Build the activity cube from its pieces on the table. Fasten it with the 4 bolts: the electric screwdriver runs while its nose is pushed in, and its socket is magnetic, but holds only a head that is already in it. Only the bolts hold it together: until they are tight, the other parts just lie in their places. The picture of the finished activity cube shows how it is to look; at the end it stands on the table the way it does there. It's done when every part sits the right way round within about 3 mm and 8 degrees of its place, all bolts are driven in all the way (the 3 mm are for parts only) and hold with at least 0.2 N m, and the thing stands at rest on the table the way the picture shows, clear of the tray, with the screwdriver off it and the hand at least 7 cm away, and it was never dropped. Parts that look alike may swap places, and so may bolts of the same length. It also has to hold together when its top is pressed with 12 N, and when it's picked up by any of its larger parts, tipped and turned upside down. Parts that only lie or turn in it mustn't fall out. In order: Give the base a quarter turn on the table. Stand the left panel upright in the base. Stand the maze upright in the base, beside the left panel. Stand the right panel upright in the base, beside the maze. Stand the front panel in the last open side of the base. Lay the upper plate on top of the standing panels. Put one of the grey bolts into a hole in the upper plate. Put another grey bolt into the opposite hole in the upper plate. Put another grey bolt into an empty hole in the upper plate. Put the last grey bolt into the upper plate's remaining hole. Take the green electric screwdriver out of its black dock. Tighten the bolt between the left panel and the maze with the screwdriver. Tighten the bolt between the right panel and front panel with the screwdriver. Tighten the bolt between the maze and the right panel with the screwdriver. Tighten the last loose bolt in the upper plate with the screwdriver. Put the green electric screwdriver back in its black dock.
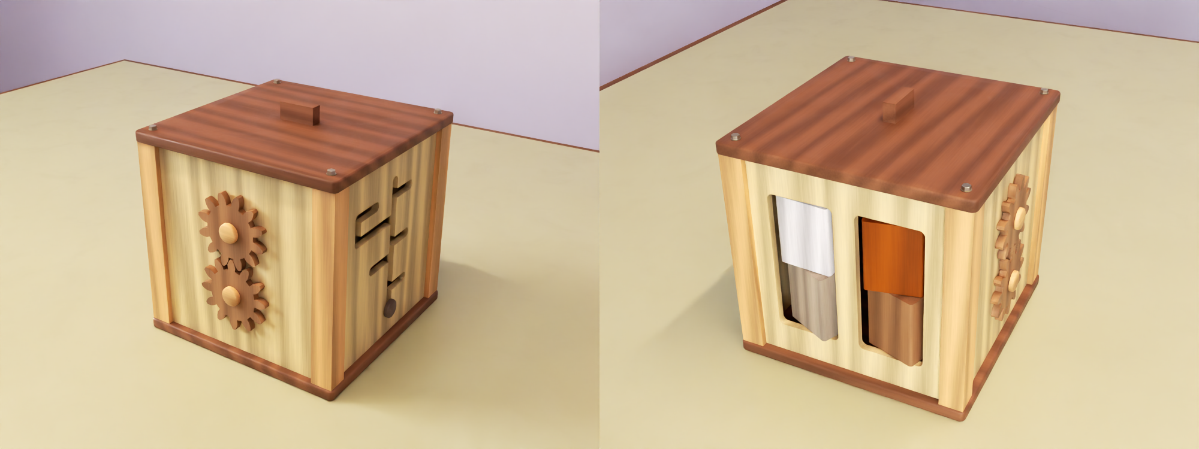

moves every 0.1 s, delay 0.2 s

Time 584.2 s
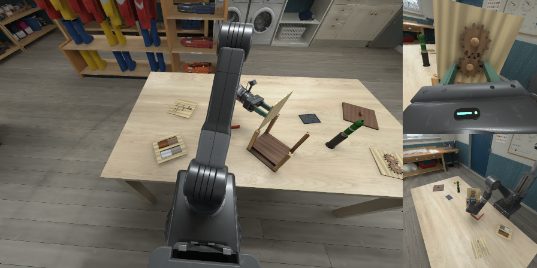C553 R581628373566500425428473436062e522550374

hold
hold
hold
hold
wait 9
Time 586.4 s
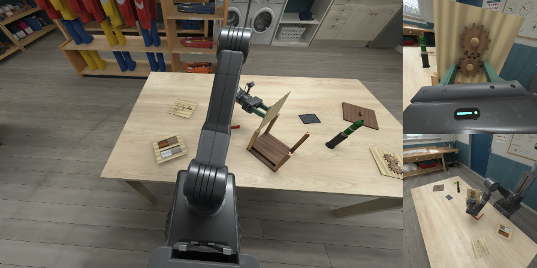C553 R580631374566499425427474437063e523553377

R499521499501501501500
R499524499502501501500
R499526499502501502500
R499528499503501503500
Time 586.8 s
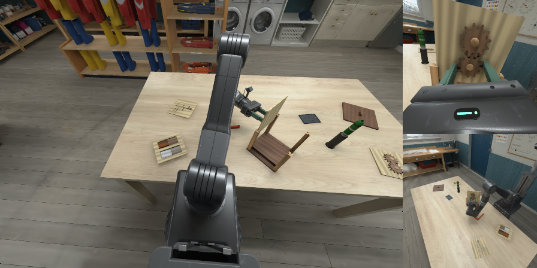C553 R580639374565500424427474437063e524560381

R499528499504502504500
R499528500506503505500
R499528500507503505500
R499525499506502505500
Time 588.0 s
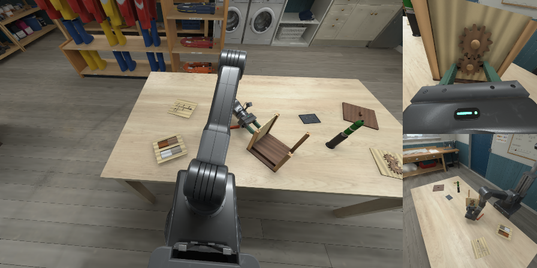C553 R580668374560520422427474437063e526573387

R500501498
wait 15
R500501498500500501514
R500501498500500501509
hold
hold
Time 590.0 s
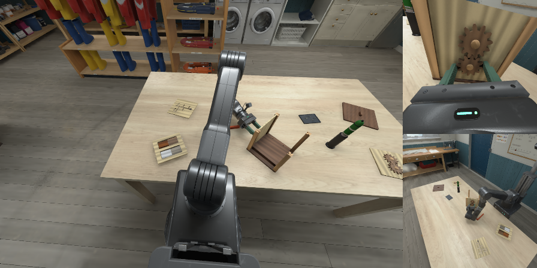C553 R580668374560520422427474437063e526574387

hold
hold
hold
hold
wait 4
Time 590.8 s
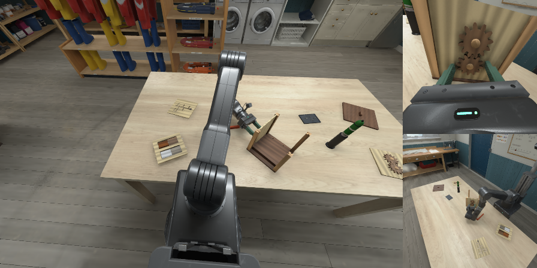C553 R580668374560520422427473437072e526574387

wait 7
R498498501
R495496504501501500500
R493493507502501501500
R493488509504501503500
R494481510506502505500
R494475510508503507500
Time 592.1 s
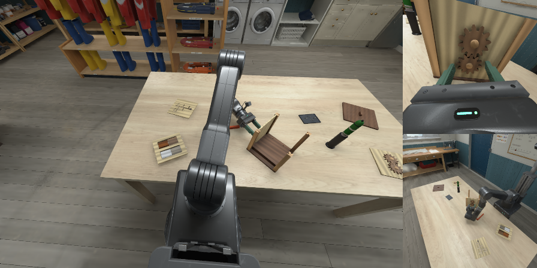C553 R578666376559523422427473437072e524570386

R494472509510503508500
R494471508511504508500
R495473507510504508500
R496477507508503507500
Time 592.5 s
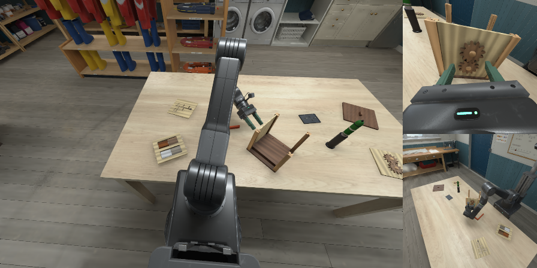C553 R576655381552539424427474437072e522555378

R497484505505502505500
R499492502
hold
hold
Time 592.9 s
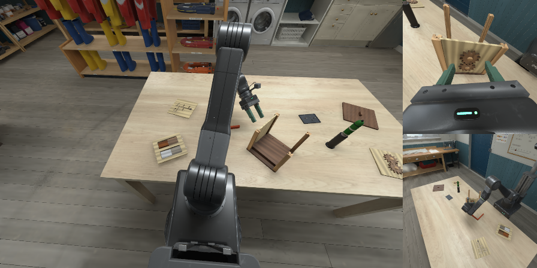C553 R574646384545551427427474437072e521547373

hold
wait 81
R499500499501500500460
R495500500502504498460
R490500502503509496460
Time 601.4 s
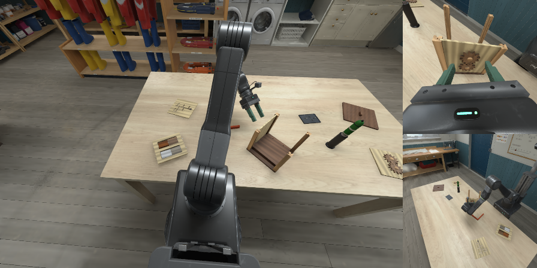C553 R574647384545551427427474437072e521547373

R487501505504512495500
R485502506505513494472
R482502507506515493500
R480503507506516493500
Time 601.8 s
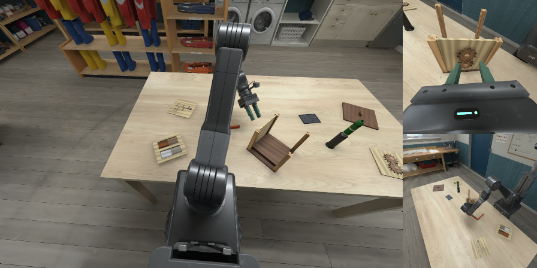C553 R570647386537553424417482447032e521549375

R480503508506516493500
R480503509506516493500
R479503510506516493500
R478504510506516493500
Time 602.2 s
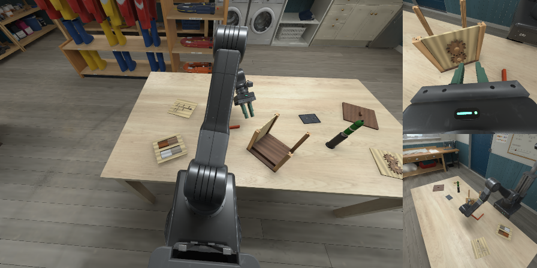C553 R561649389525556421406496468027e519552377

R477504511506516494500
R476504511506516494500
R476505511506516493500
R476505512506516493500
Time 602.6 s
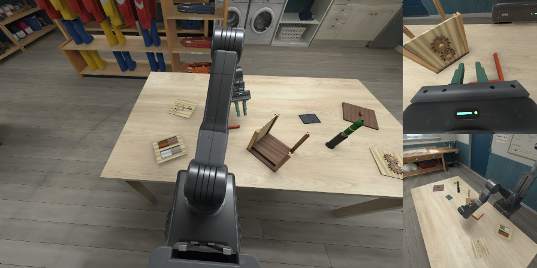C553 R552651395511562422401508492027e517553378

R475505513506516493500
R474505513506516493500
R474505513507515494500
R475504513507515494500
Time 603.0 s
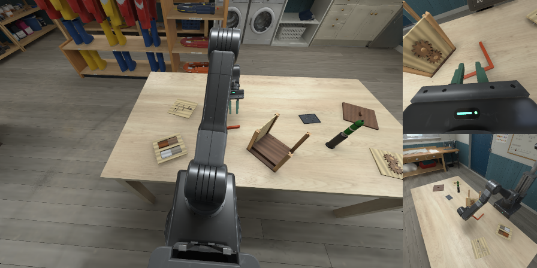C553 R541653400500568426403519517027e514553379

R474504513506516493500
R474504513506516493500
R475505513507516493500
R476504512507516494500
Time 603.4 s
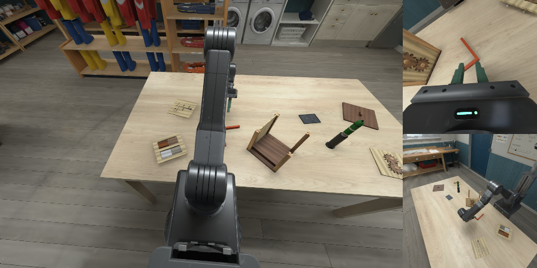C553 R529656407491575434413526542027e510552378

R476504512506516494500
R477504513506516493500
R478505513507515493500
R478504512507515493500
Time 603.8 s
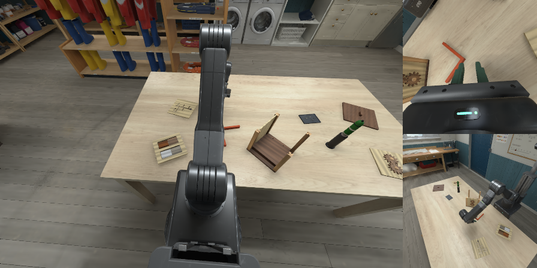C553 R518658413484582445429529564027e506549377

R479503511506516493500
R479504511506516494500
R480504511507516494500
R481503512507516493500
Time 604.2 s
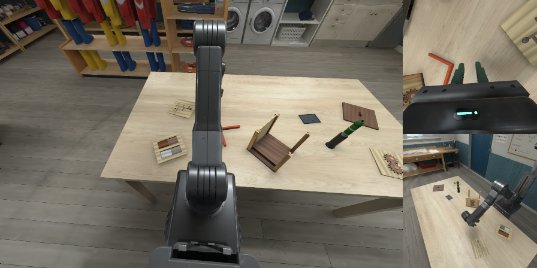C553 R509660419482588457450529582027e502547375

R482503511506516493500
R482504511506516493500
R482503511507516493500
R483503511507515494500
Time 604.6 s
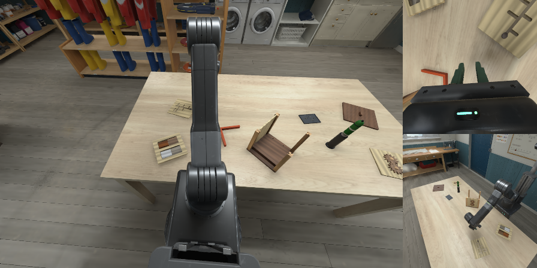C553 R499662425483594472478524595027e497544373

R483503511506515494500
R483503511506516493500
R483503510506516493500
R483503510507516494500
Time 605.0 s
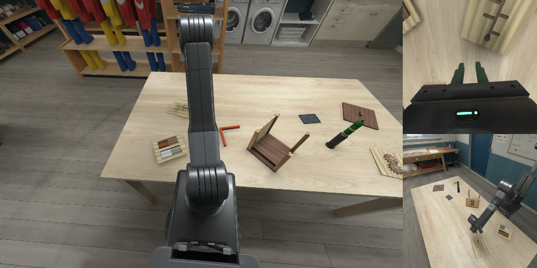C553 R492664429487598483501517598027e491543372

R483503511507515494500
R483502511506514494500
R484503510505513494500
R487502508504511495500
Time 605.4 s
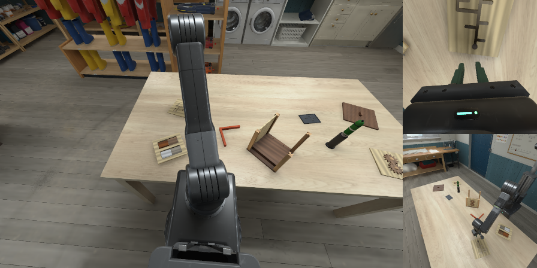C553 R484666435495600496528505596027e484543370

R492501504503506497500
hold
hold
hold
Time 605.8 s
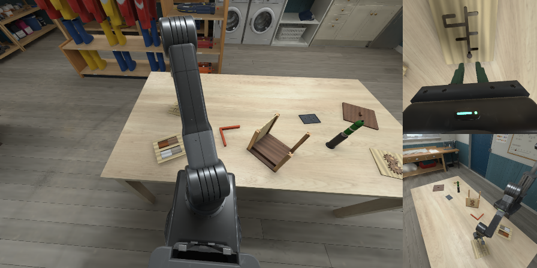C553 R480667438500600500538500592027e480544370

hold
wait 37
R501501499
R501508499
R501515498
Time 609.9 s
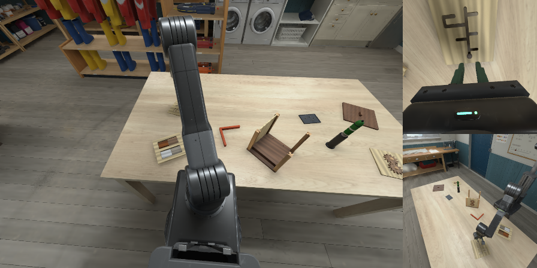C553 R480667438500600500538500592027e480544370

R501520498
R501521499
R501520499
R500517499
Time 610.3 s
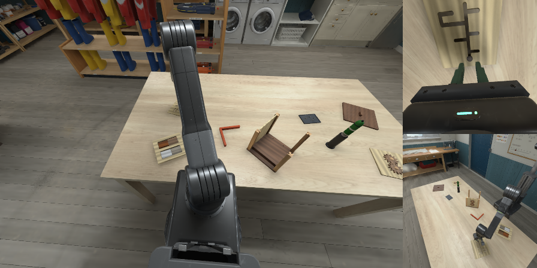C553 R480675437500600500538500592027e479549374

R500512499
R501507499
R501503499
hold
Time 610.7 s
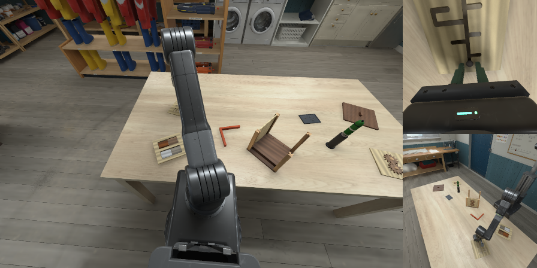C553 R480681437500600500538500592027e479552376

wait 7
R500501499500500500473
hold
hold
hold
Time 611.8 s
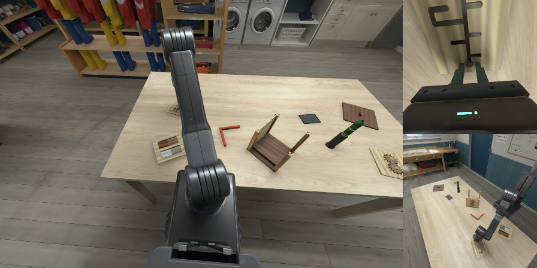C553 R480681437500600500538500592026e479552377

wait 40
R501498499
R501491499
R500481499
R500474498
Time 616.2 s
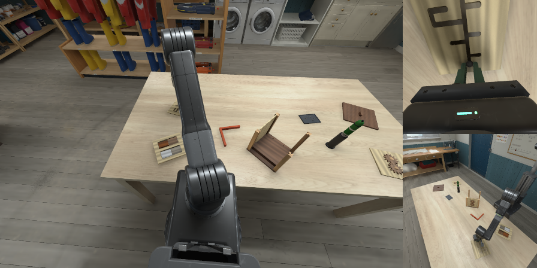C553 R480680437500600500538500592016e479551376

R501474498
R501475499
R500481500
R500490500
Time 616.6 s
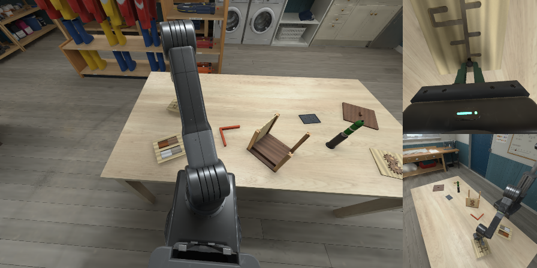C553 R480670437500600500538500592016e480545371

hold
hold
hold
hold
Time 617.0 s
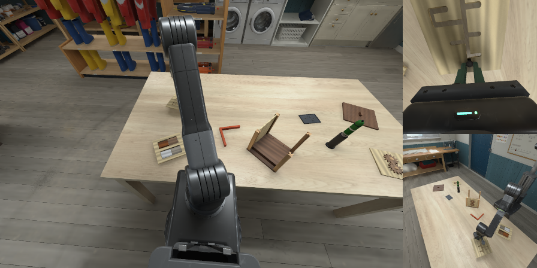C553 R480667437500600500538500592016e480544370

B499495500
B496486500
B493477500
B491468500
B489460500
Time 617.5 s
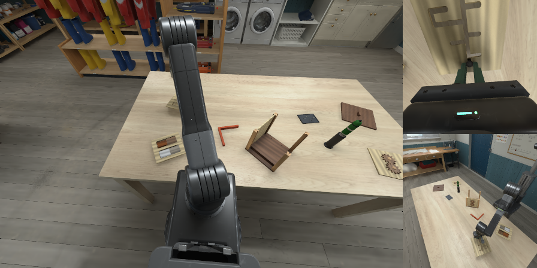C553 R481667437500600500538500592016e481543370

B487453501
B486447501
B484442500
B483439500
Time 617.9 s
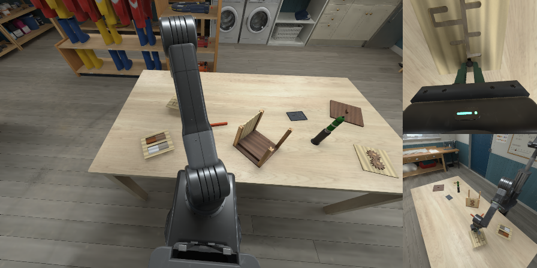C553 R481667437500600500538500592016e478543371

B483436501
B483436501
B482437500
B483439500
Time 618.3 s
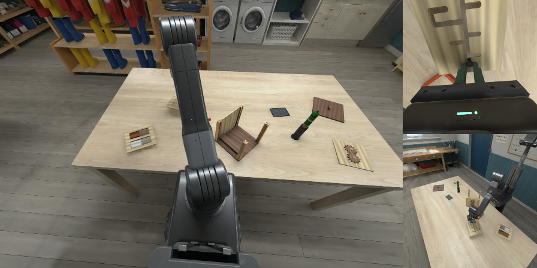C553 R480667437500600500538500592016e480544370

B484442500
R500499499 B485447501
B487453501
B489461500
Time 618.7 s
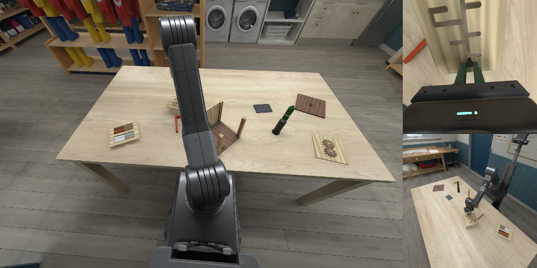C553 R480667437500600500538500592016e480544370

B492469500
B494478500
B496487500
hold
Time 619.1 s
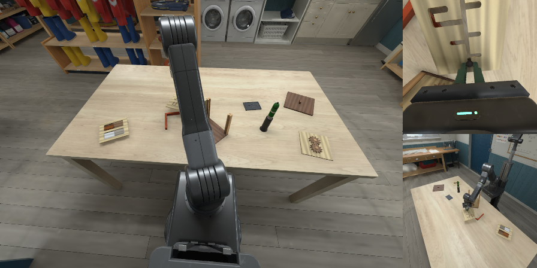C553 R480667437500600500538500592016e479544370

hold
hold
hold
hold
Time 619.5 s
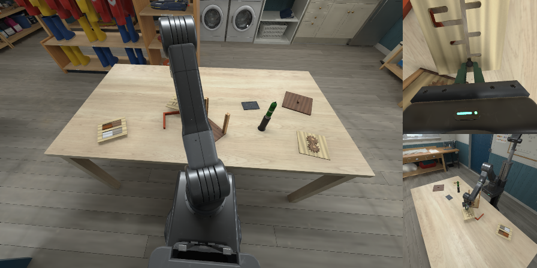C553 R480667437500600500538500592016e480544370

hold
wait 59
R499495500499498500500
R496489502496494499500
R493483503493490498500
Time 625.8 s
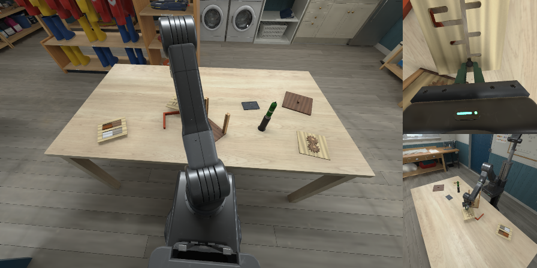C553 R480666437500600500538500593016e480543370

R491479503492487497500
R492477501492485497500
R493476499491485497500
R493476496491485496500
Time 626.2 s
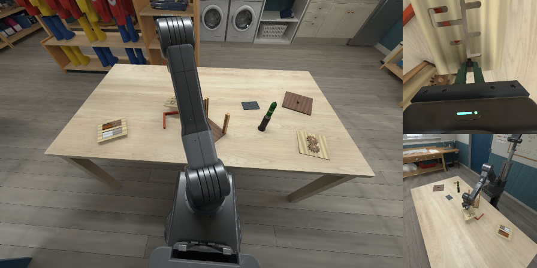C553 R477659438505599490522509597016e478545370

R494476494491484496500
R496475492491484497500
R497476491491484497500
R498477490492484497500
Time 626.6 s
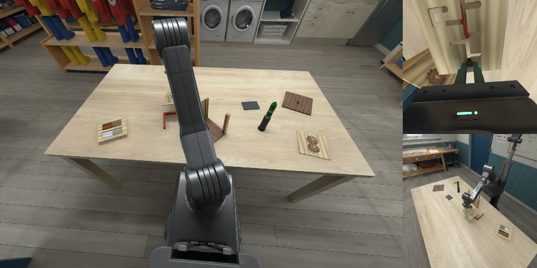C553 R474648437514597479498522598016e474545369

R498478489492484497500
R499479487491484496500
R500479486491485496500
R501480486491485497500
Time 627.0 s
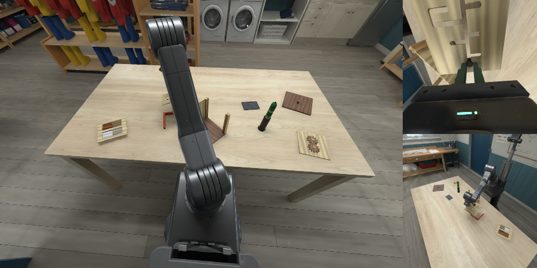C553 R473638433526592471476535591016e471543367

R501480486491484497500
R501482486491484497500
R502482486491484496500
R503483485491485496500
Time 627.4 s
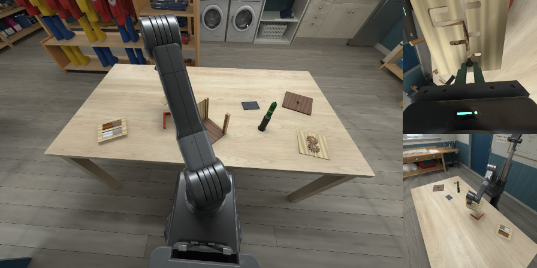C553 R473630427538586467457548577016e468541363

R503484485491485497500
R503485486491484497500
R504486486491484496500
R504487486491485496500
